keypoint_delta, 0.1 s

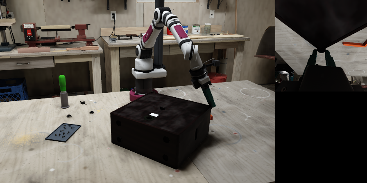R 311 403 966, 43 90 9, -16 -2 99, 23. Camera 553, 0 34 94, 100 0 0

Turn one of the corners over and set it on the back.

R496502499495501523503501477
